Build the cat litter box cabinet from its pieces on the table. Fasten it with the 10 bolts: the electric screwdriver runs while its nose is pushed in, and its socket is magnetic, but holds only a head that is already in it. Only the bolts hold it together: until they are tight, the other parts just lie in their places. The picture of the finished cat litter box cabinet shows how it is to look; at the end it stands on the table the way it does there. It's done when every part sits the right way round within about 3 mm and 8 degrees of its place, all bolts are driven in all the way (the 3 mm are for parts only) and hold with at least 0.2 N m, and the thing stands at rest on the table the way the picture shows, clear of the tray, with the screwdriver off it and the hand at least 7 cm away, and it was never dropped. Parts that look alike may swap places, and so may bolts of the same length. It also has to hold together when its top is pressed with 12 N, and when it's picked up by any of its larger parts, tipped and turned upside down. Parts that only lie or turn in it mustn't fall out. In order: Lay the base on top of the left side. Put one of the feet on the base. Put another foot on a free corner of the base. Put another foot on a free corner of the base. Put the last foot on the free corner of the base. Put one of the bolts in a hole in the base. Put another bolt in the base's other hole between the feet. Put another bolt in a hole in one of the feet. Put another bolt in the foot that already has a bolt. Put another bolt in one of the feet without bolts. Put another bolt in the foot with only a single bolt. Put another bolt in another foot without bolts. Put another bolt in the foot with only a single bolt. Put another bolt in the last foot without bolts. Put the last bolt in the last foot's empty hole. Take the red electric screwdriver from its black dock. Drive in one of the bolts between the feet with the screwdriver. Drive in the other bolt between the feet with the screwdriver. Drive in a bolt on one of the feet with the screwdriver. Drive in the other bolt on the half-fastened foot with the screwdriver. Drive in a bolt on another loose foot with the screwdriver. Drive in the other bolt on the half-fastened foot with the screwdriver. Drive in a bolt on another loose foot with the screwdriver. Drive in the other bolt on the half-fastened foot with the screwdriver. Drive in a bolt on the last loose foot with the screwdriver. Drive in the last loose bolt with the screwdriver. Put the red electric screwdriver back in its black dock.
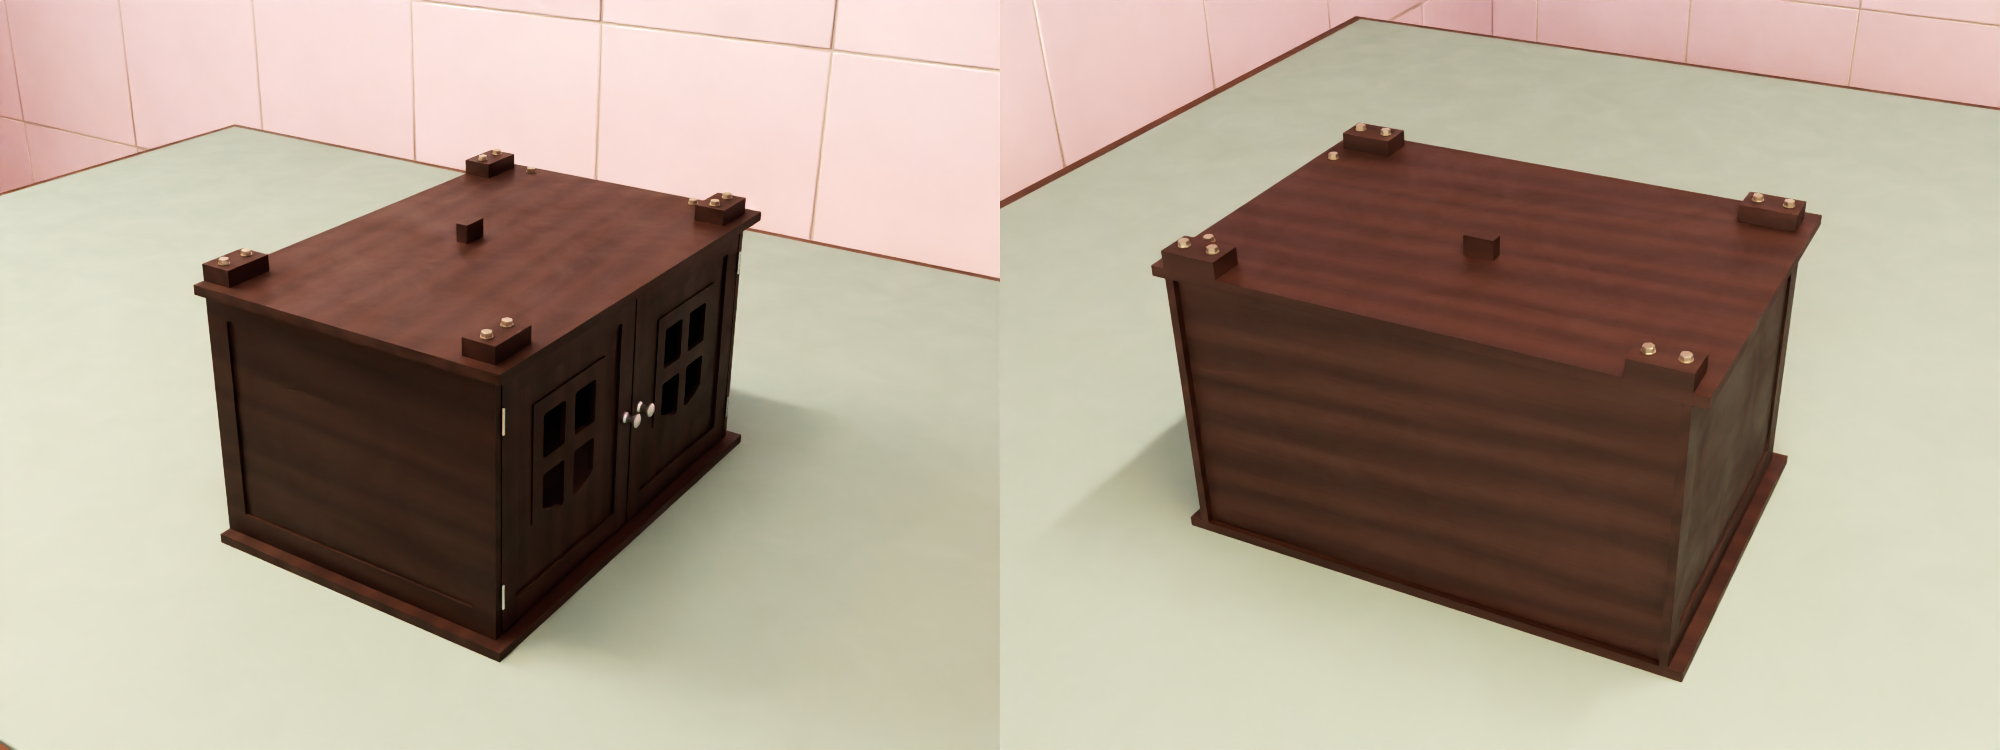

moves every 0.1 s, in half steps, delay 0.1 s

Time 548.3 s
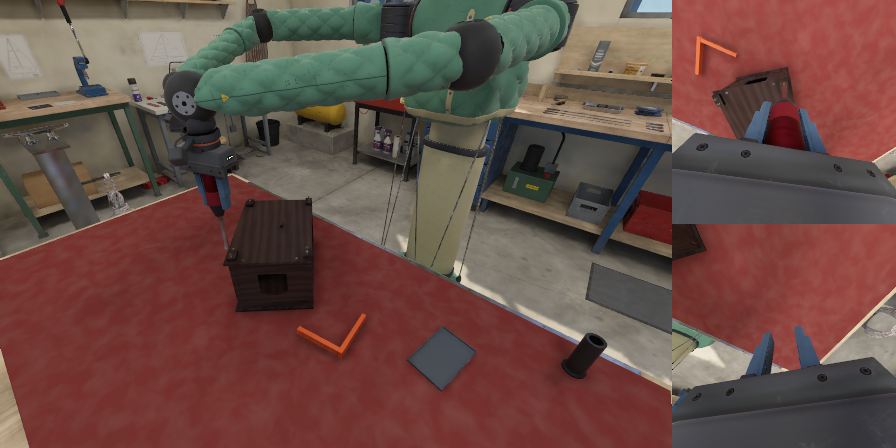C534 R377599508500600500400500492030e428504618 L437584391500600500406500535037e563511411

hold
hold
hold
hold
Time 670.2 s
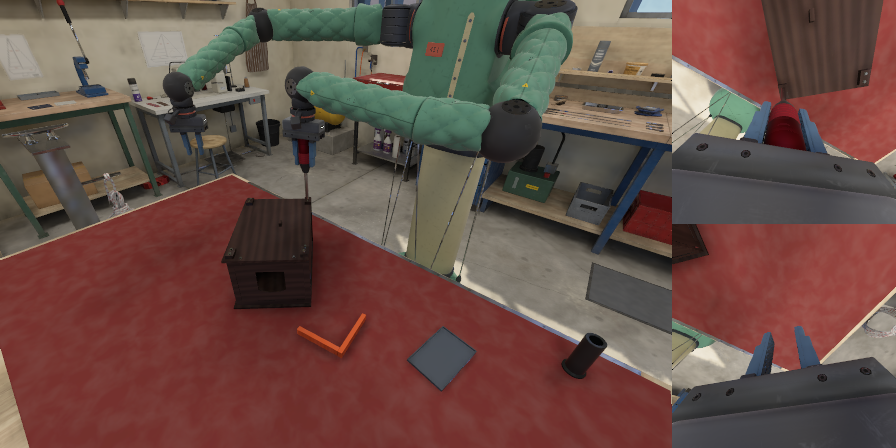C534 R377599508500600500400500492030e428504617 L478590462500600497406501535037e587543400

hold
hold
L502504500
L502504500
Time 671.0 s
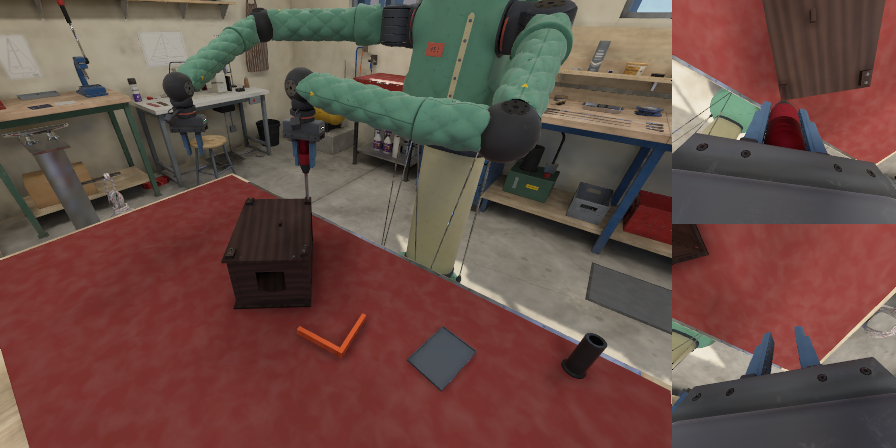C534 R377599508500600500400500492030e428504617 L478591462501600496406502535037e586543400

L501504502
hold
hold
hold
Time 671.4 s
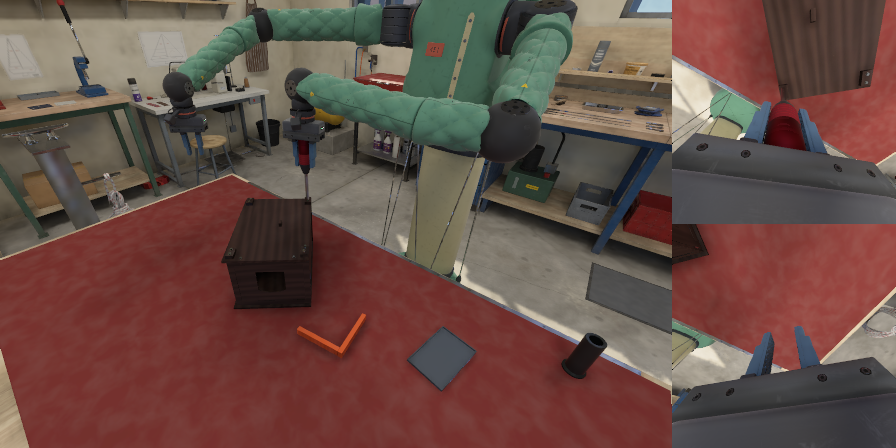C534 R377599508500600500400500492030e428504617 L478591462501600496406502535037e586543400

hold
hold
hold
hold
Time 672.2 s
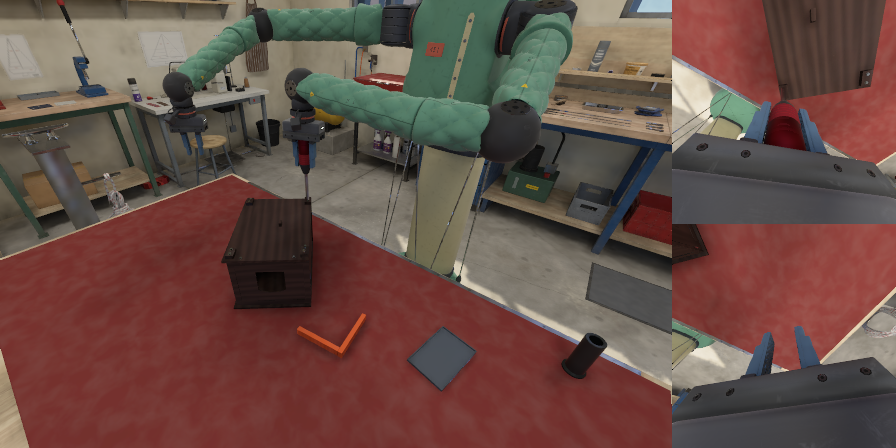C534 R377599508500600500400500492030e428504617 L478591462501600496406502535037e586543400

L502504500
hold
hold
hold
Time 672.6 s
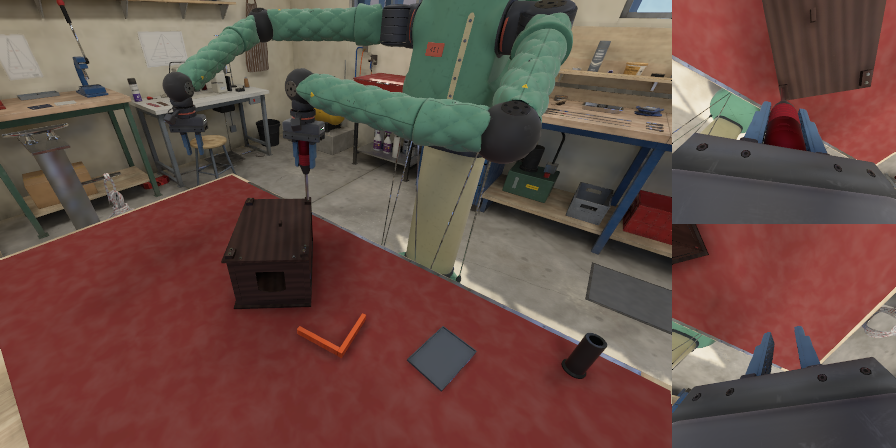C534 R377599508500600500400500492030e428504617 L478591462500600496406502535037e587544400

hold
L500504502
hold
hold
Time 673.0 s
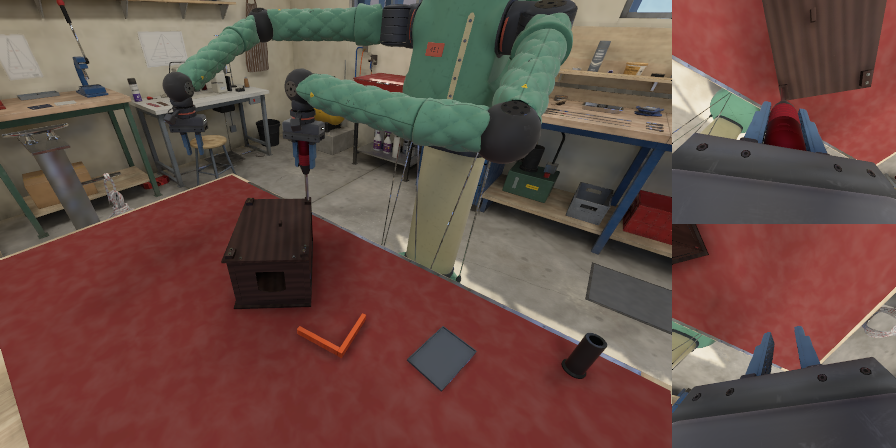C534 R377599508500600500400500492030e428504617 L478591462501600496406502535037e586544400

hold
hold
hold
L501504502
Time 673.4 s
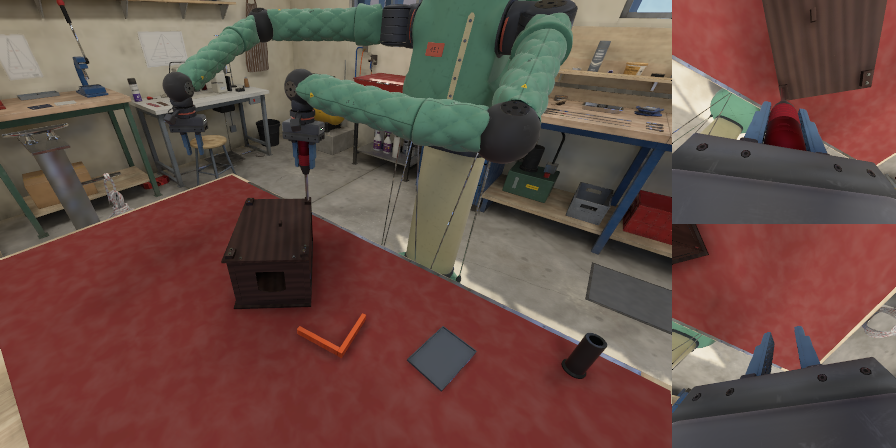C534 R377599508500600500400500492030e428504617 L478592462501600496406502535037e586544400

hold
hold
hold
hold
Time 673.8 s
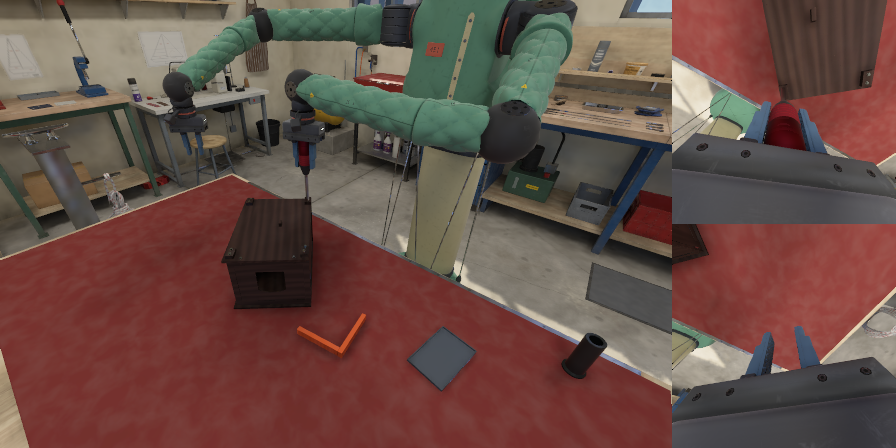C534 R377599508500600500400500492030e428504617 L478592462501600496406502535037e586544400

hold
hold
hold
L502504500
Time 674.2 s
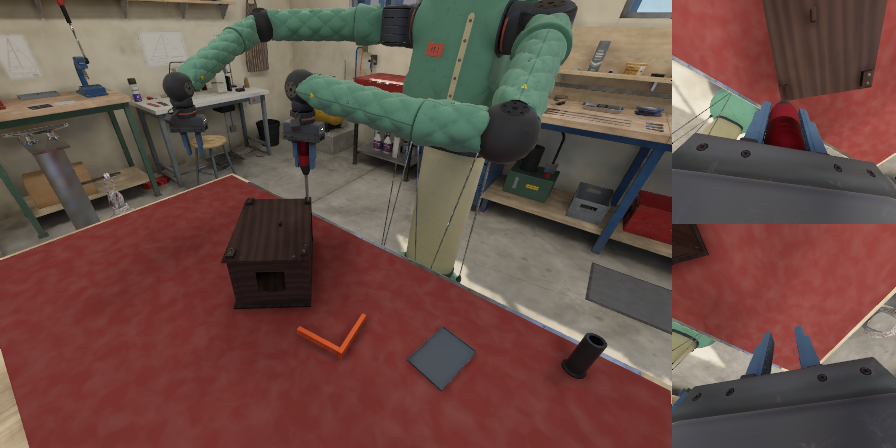C534 R377599508500600500400500492030e428504617 L478592462501600496406502535037e586544400

hold
hold
hold
hold
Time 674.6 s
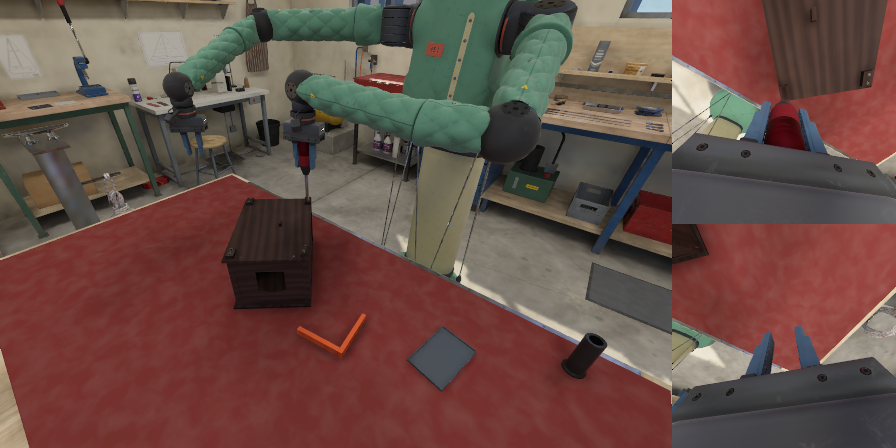C534 R377599508500600500400500492030e428504617 L478592462500600496406502535037e587544400

hold
hold
L501504502
hold
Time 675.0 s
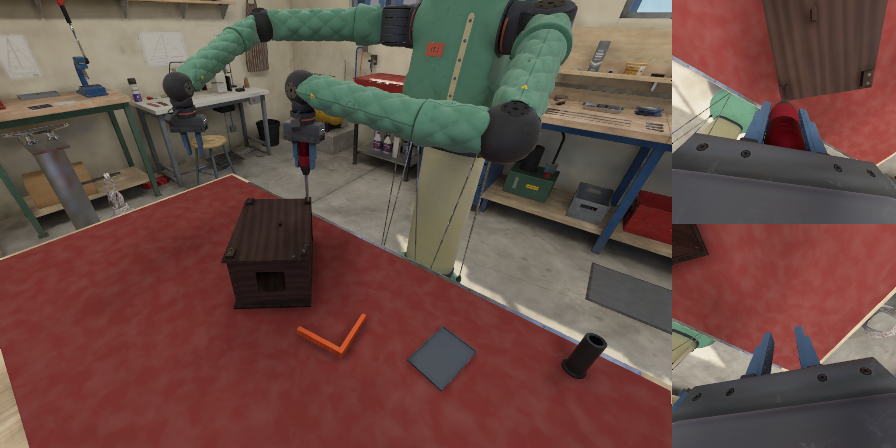C534 R377599508500600500400500492030e428504617 L478592462500600496406502535037e587544400

hold
hold
hold
hold
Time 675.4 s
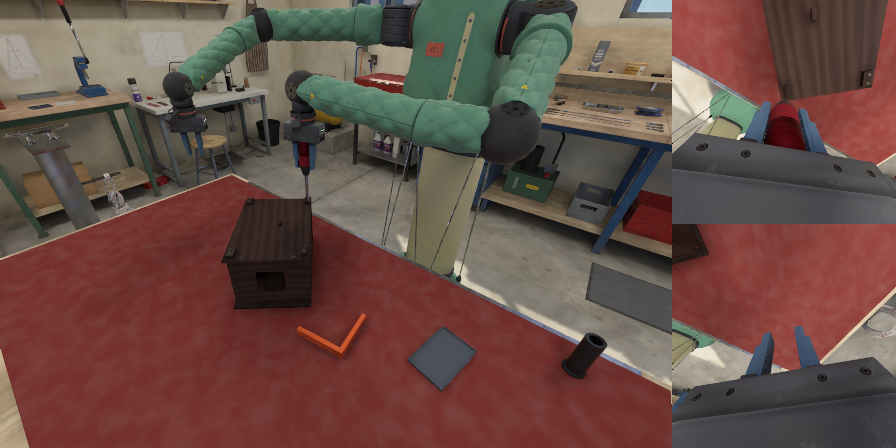C534 R377599508500600500400500492030e428504617 L478592462500600496406502535037e587544400

hold
hold
L500504502
hold
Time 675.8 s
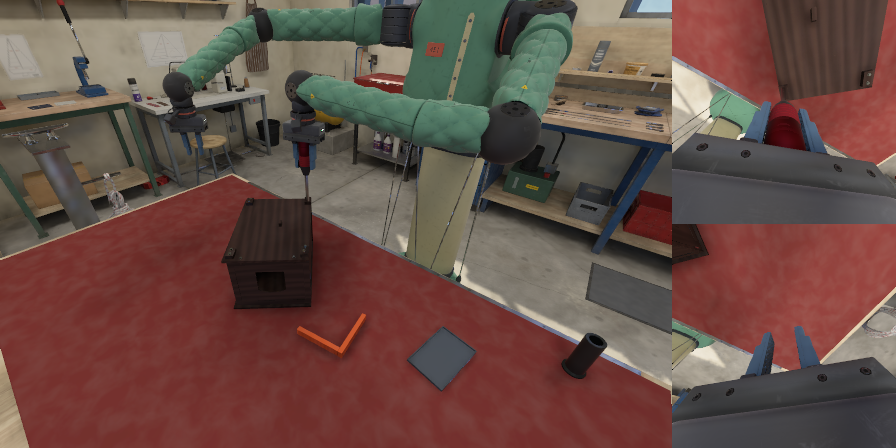C534 R377599508500600500400500492030e428504617 L478592462500600496406502535037e587544400

hold
hold
hold
hold
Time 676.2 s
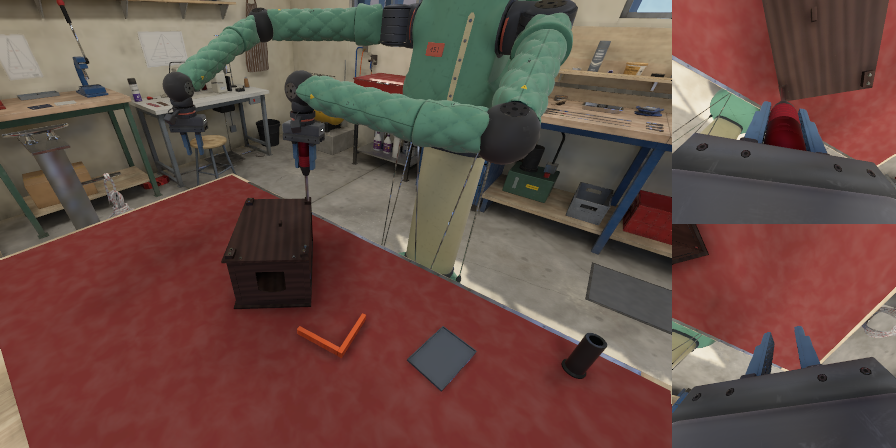C534 R377599508500600500400500492030e428504617 L478592462501600496406502535037e586544401

hold
hold
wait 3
L502504500
hold
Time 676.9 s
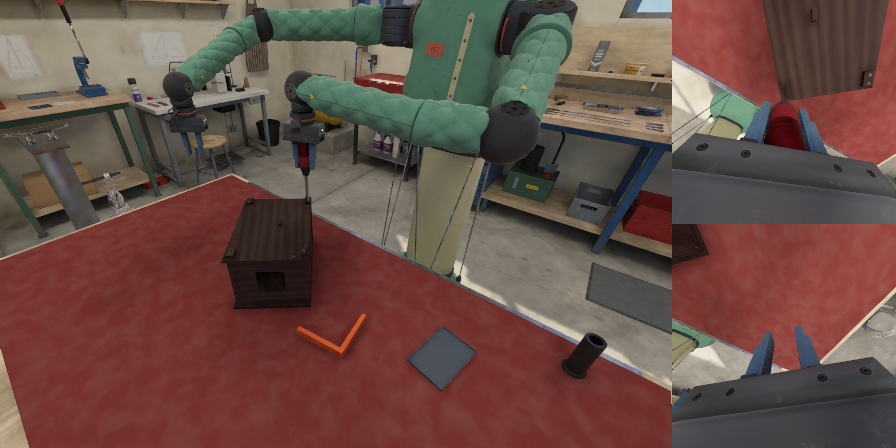C534 R377599508500600500400500492030e428504617 L478592462501600496406502535037e586544401

hold
hold
hold
L501500502
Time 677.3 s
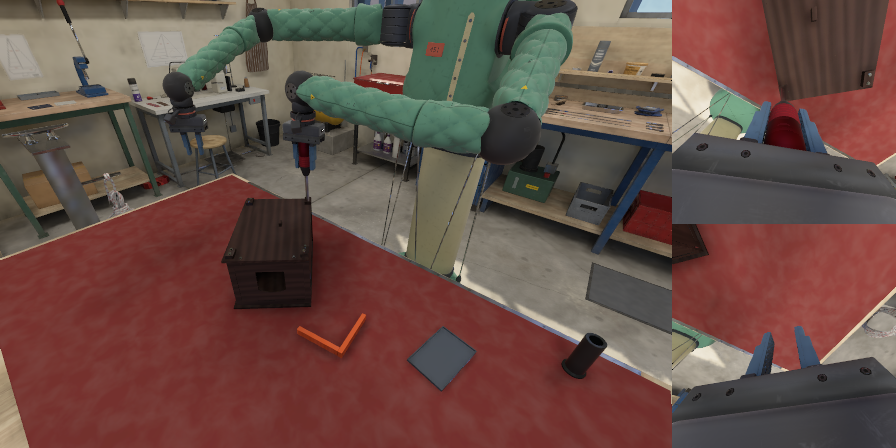C534 R377599508500600500400500492030e428504617 L478593462501600496406502535037e587544400

L502496500
L504490501
L504488501
L504484501
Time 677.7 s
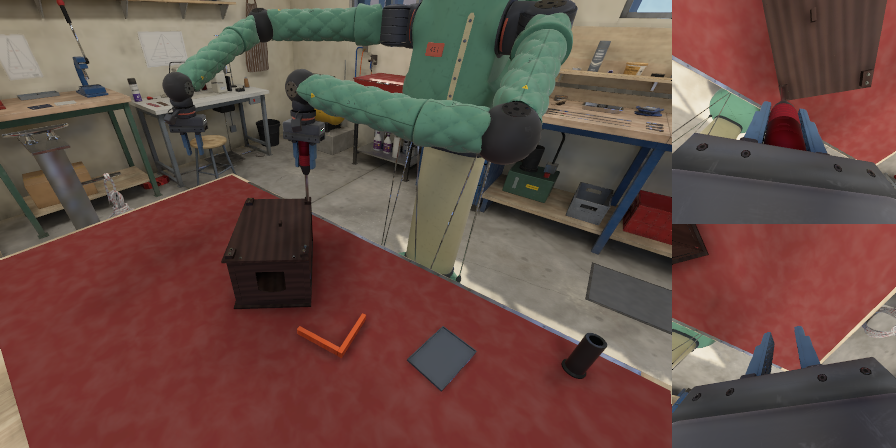C534 R377600508500600500400500492030e428504617 L478592462500600496406501535037e587544400

L504476501
L504476501
L504486501
hold
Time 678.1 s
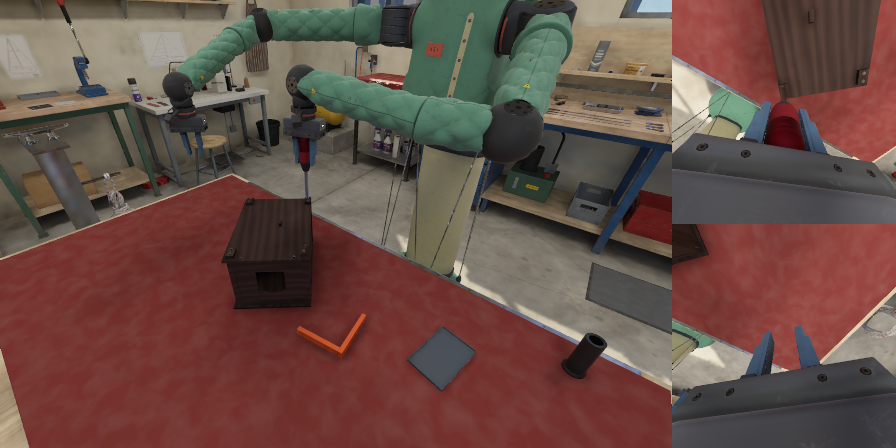C534 R377599508500600500400500492030e428504618 L478589462499600497406500535037e587543400

hold
hold
hold
hold
hold
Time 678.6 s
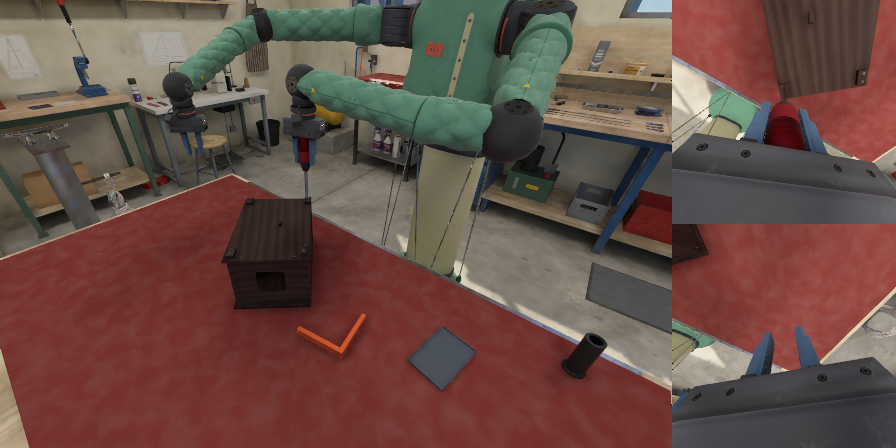C534 R377599508500600500400500492030e428504617 L478589462499600497406500535037e587543400

hold
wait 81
L505494505
L505494514
L504496519
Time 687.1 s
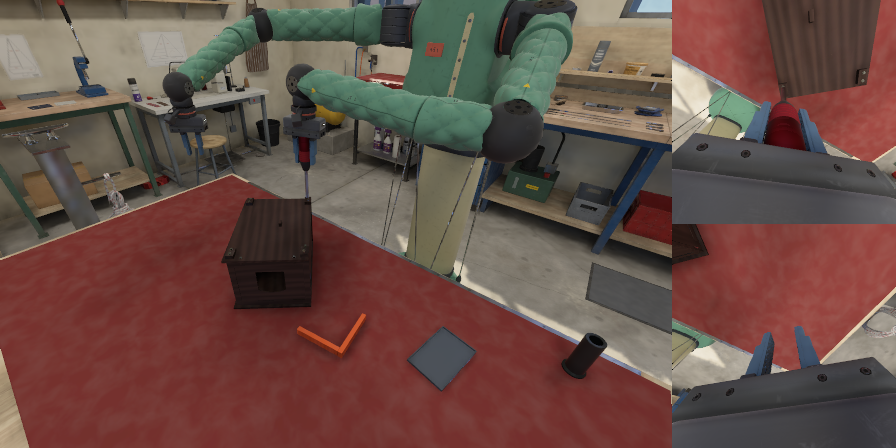C534 R377600508500600500400500492030e428504617 L478589463499600497406500535037e587543400

L503498521
L502502517
L502506511
L503506503
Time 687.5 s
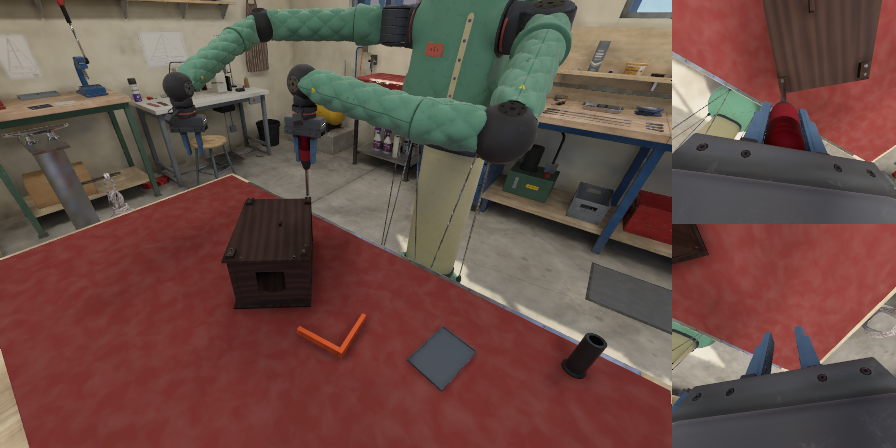C534 R377600508500600500400500492030e428504617 L478590466499600497406500535037e586544401

L504504499
L504500499
L502498499
hold
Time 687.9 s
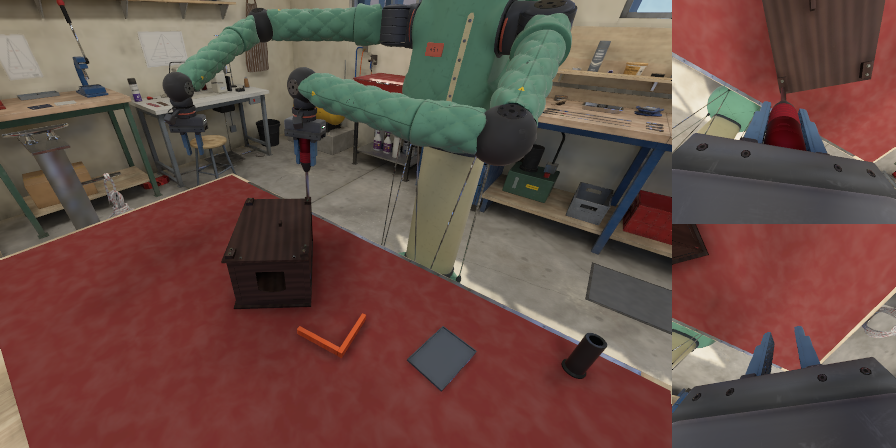C534 R377599508500600500400500492030e428504617 L478591466499600497406500535037e586545401

hold
L504498501
L506496501
L505496503
hold
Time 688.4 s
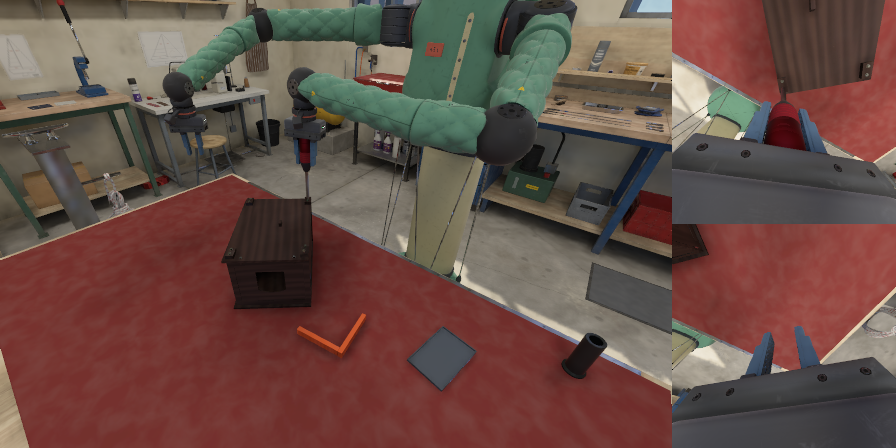C534 R377600508500600500400500492030e428504617 L478591466499600497406500535037e586545401

L501498502
L501496502
L502496500
hold
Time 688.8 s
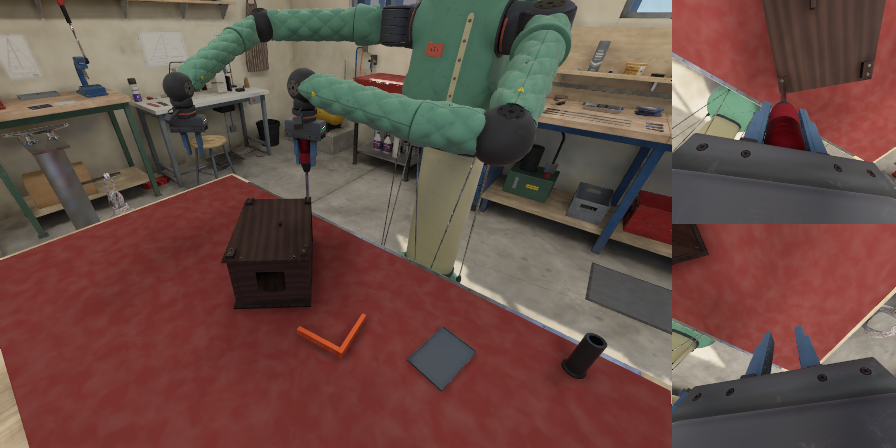C534 R377600508500600500400500492030e428504617 L478592466499600497406500535037e586545401

L502494499
hold
L504494499
hold
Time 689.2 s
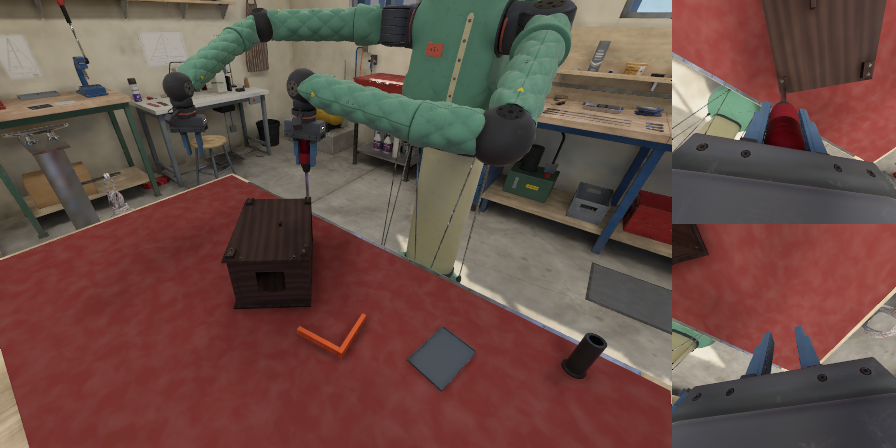C534 R377599508500600500400500492030e428504617 L478592466499600497406500535037e586546401

L504496501
hold
hold
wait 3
L504500499
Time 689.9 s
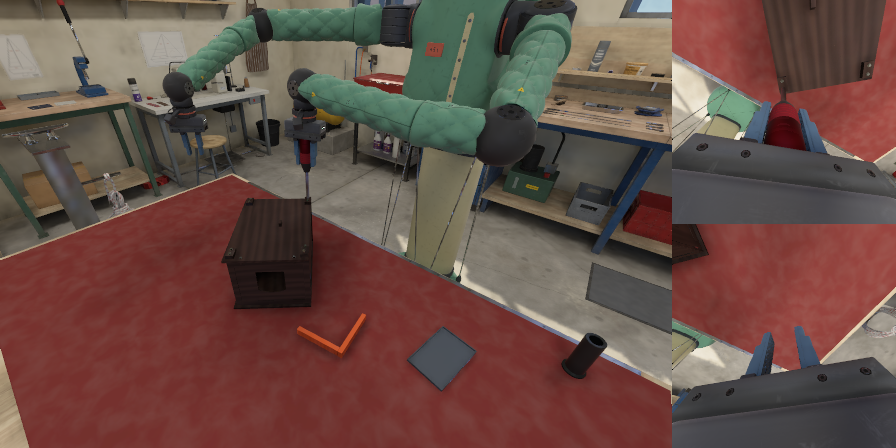C534 R377600508500600500400500492030e428504617 L478592466499600497406500535037e586546401

L504502499
L504504499
L502504500
hold
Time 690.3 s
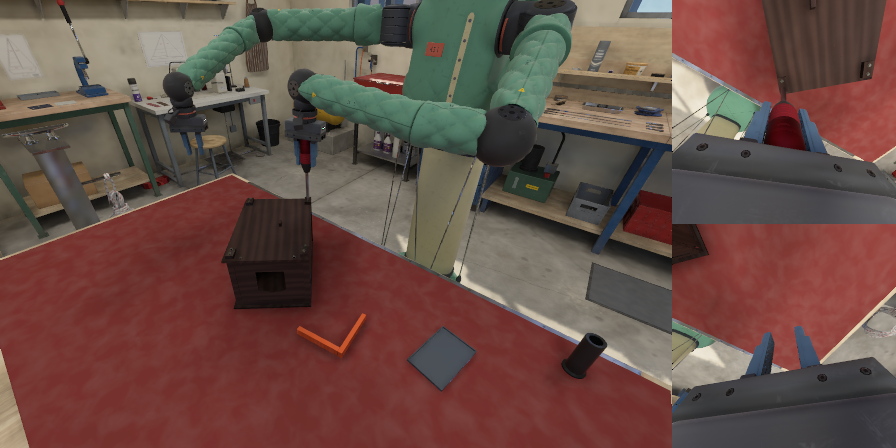C534 R377599508500600500400500492030e428504617 L478592466499600497406500535037e586546401

L502504500
L504504499
hold
hold
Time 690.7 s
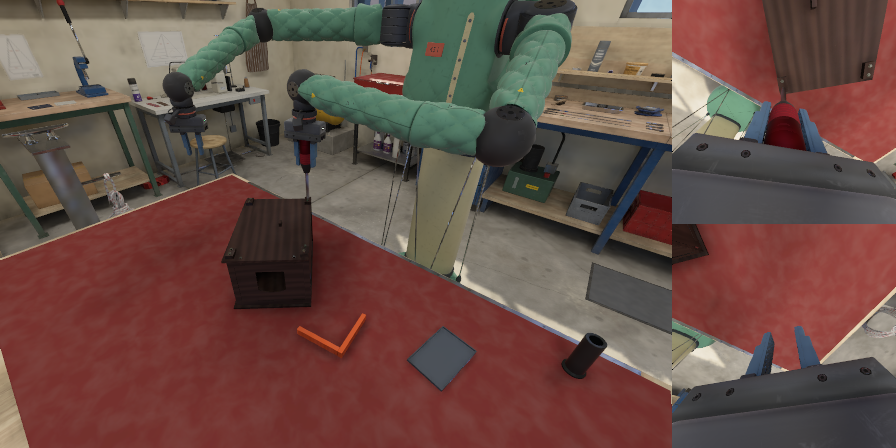C534 R377600508500600500400500492030e428504617 L478592466499600497406500535037e586546402

hold
L504504501
hold
hold
L504504499
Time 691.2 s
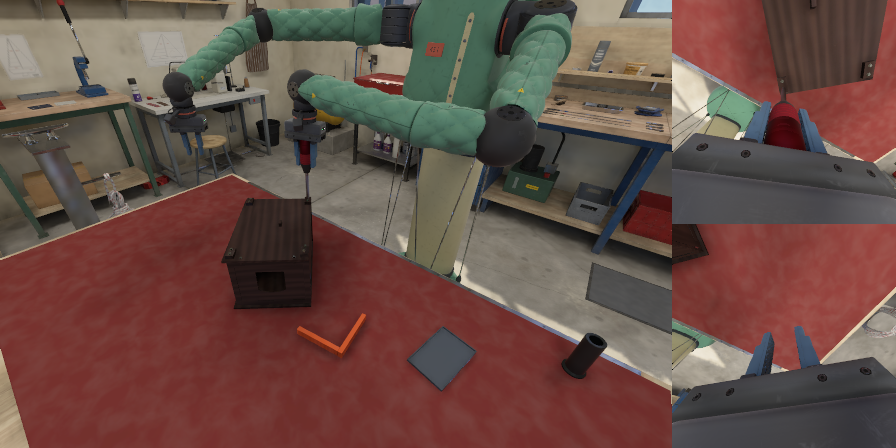C534 R377599508500600500400500492030e428504617 L478592466499600497406500535037e586546401

hold
hold
hold
hold
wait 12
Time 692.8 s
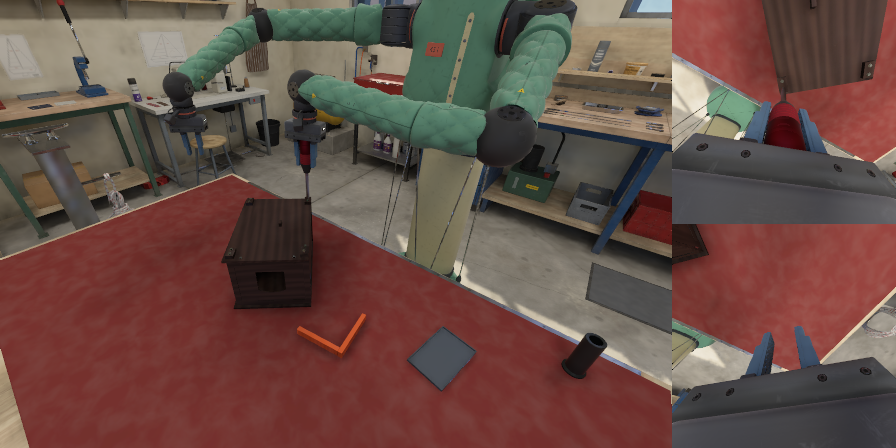C534 R377599508500600500400500492030e428504617 L478592466499600497406500535037e586546401

hold
hold
hold
hold
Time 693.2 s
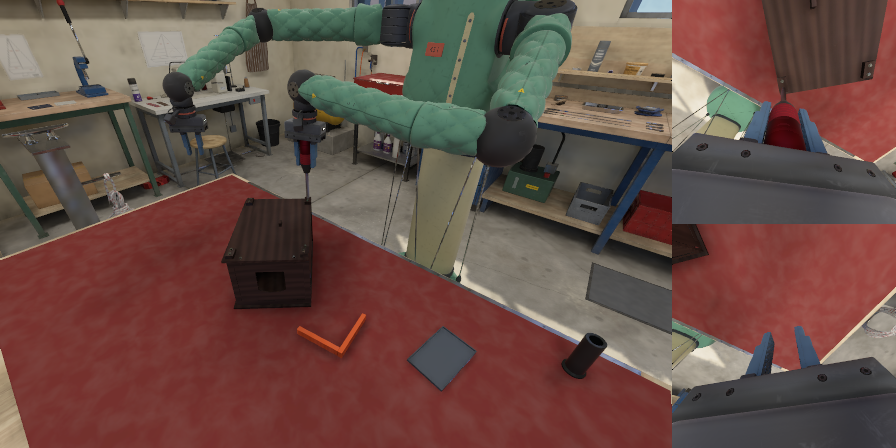C534 R377599508500600500400500492030e428504617 L478592466499600497406500535037e586546401

hold
hold
hold
hold
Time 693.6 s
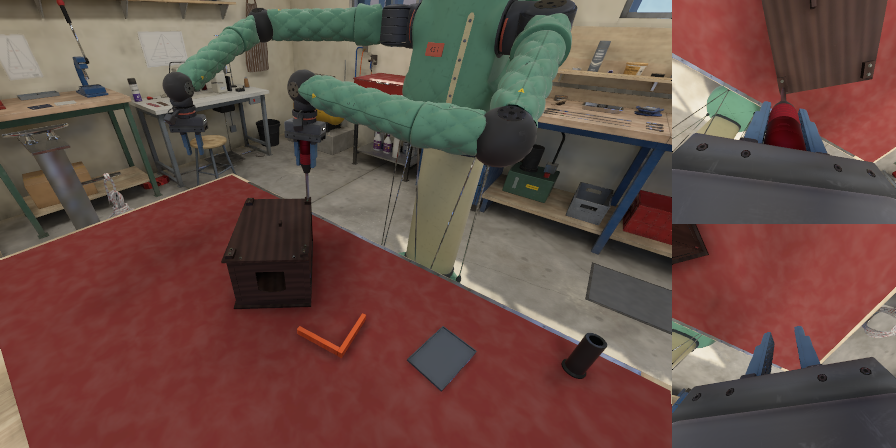C534 R377599508500600500400500492030e428504617 L478592466499600497406500535037e586546401

hold
hold
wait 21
L502500500
L502496500
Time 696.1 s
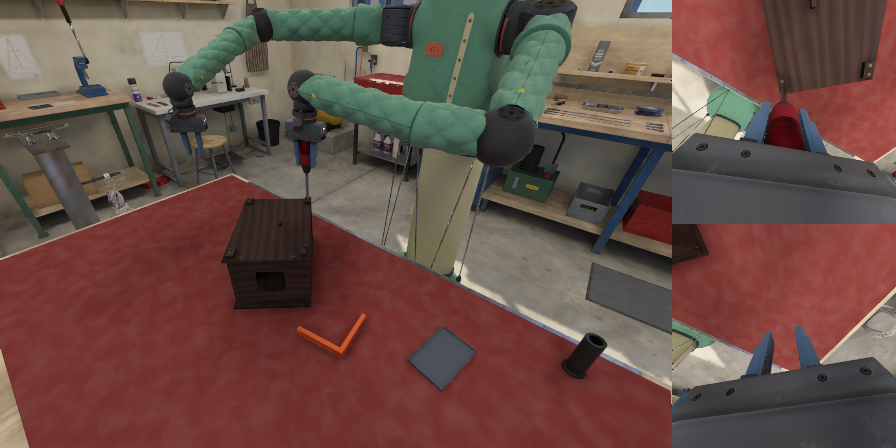C534 R377599508500600500400500492030e428504617 L478592466499600497406500535037e586546401

L502490500
L504488501
L504482501
L504474501
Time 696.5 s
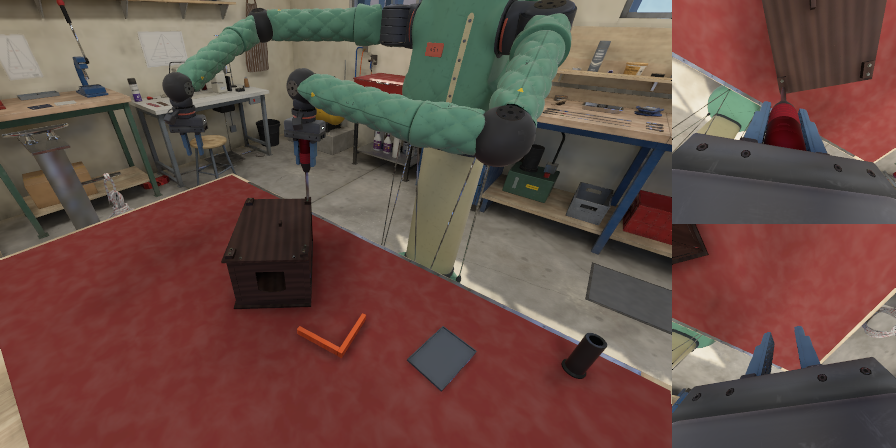C534 R376600508500600500400500492030e428504617 L478591466499600497406500535037e586546401

hold
L504490501
hold
hold
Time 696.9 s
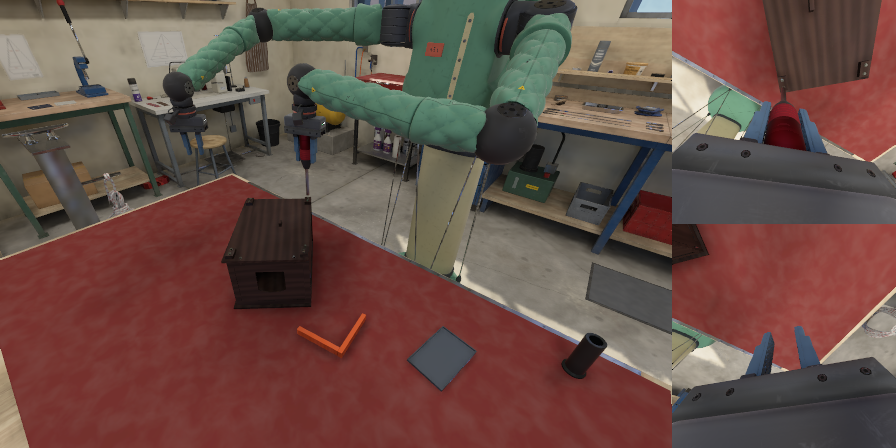C534 R377599508500600500400500492030e428504617 L478589466499600497406500535037e586545401

hold
hold
L504492501
L504490501
L504486501
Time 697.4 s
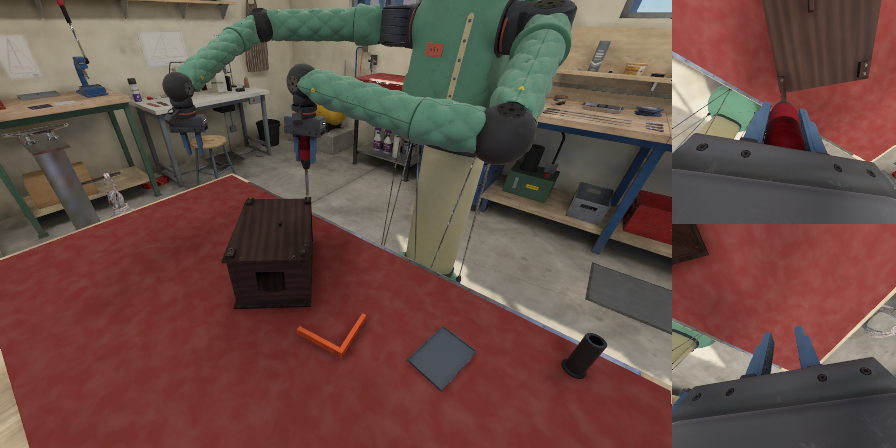C534 R377600508500600500400500492030e428504617 L478589466499600497406500535037e586544401

L502484499
L504478474
L507478446
L510482416
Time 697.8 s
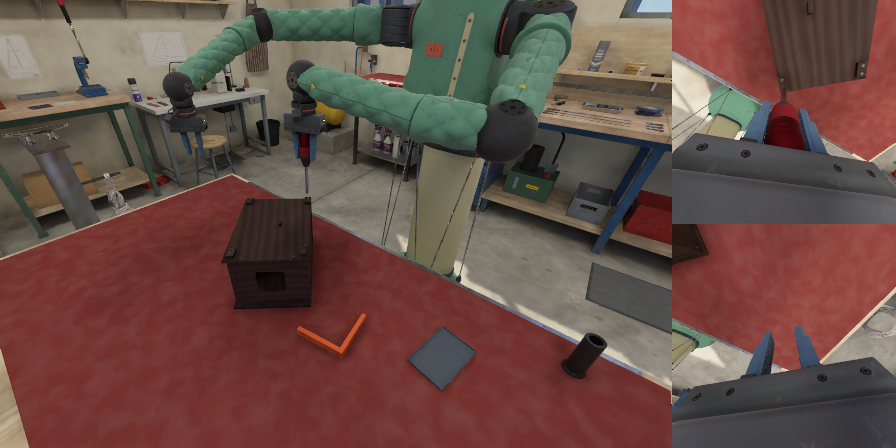C534 R377599508500600500400500492030e428504617 L478586465499600497406500535037e586543400

L510492398e532484477
L510494391
L510494389
L509494393
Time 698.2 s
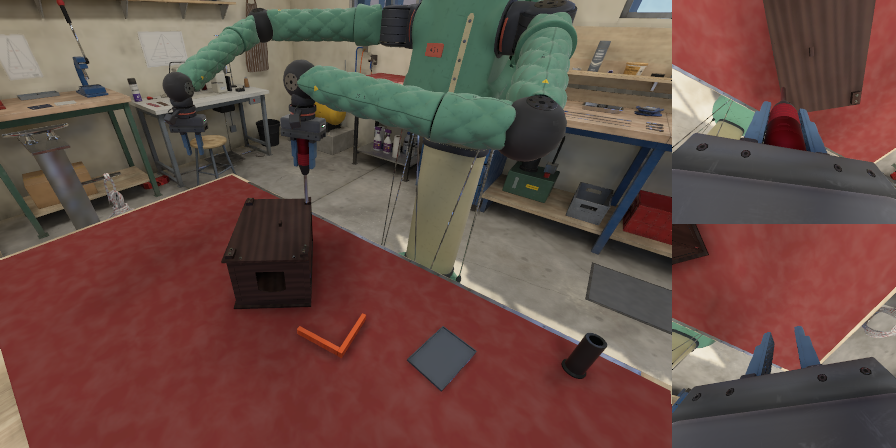C534 R377599508500600500400500492030e428504617 L479585444499600497406500535037e595540394

L507494393
L509494393e519486488
L509494393
L510494398
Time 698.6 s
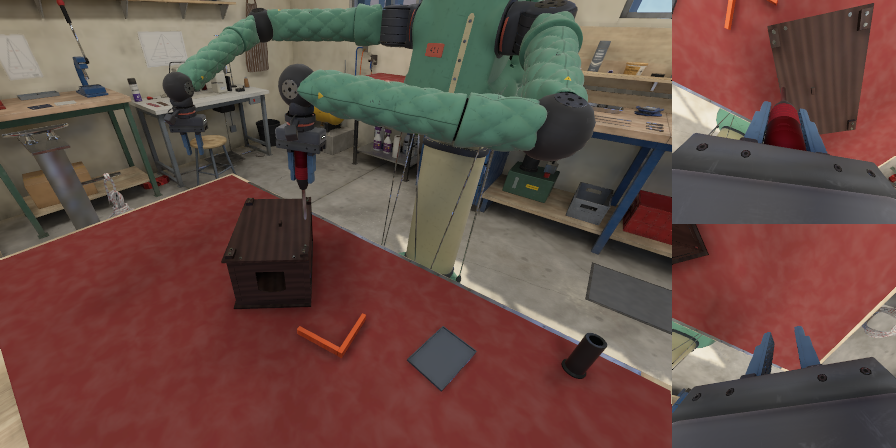C534 R377599508500600500400500492030e428504618 L480585422499600497406500535037e603537390

L511496410
L509502430
L506506450e491498502
L504504474
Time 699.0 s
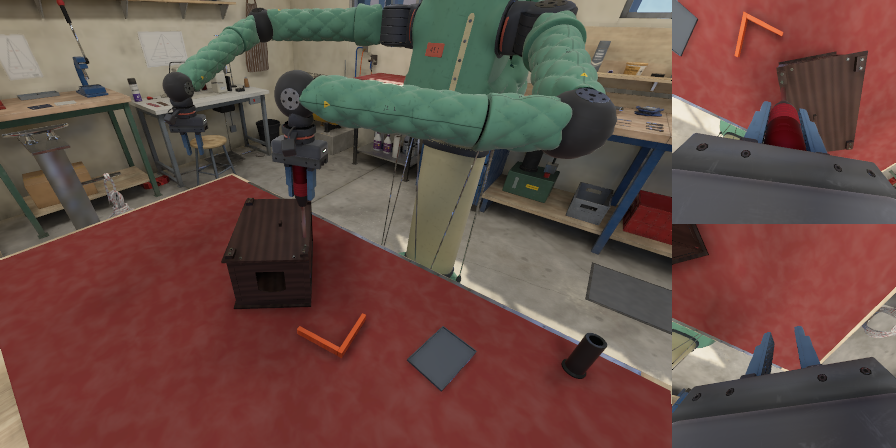C534 R377599508500600500400500492030e428504618 L481585402499600497406500535037e608536388

hold
hold
L503496503
hold
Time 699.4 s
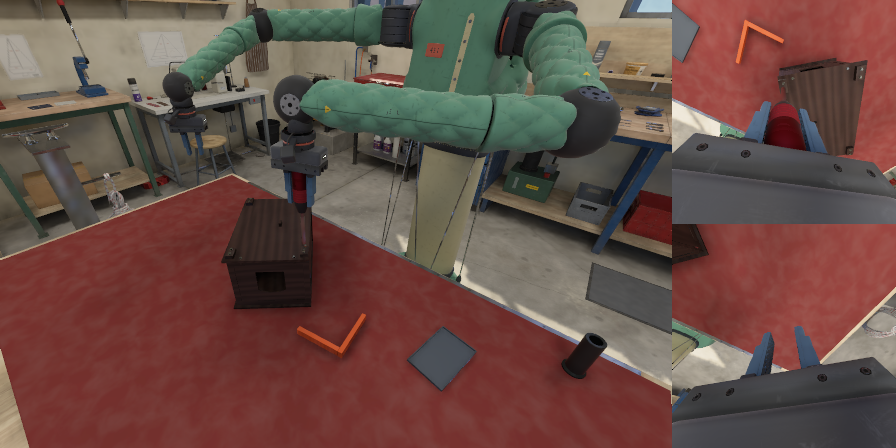C534 R377600508500600500400500492030e428504618 L481586399499600497406500535037e609535387

hold
hold
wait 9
L505498505
L505504512
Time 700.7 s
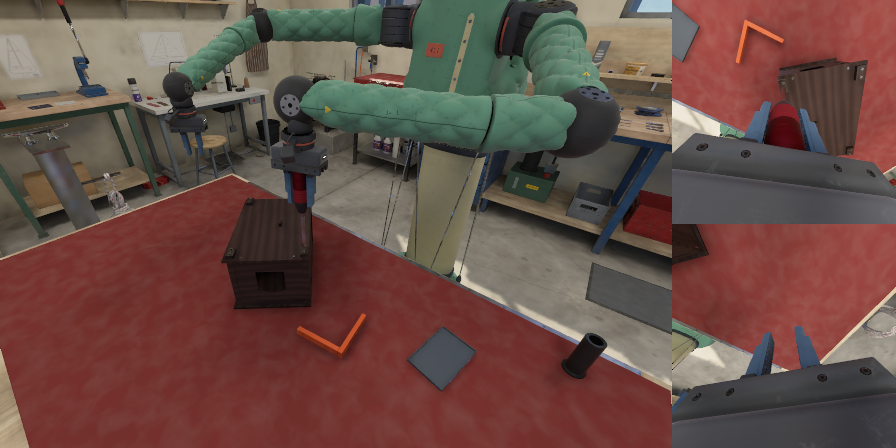C534 R377600508500600500400500492030e428504618 L481586399499600497406500535037e608535387

L505506514
L504506509
L503506503
L504504501
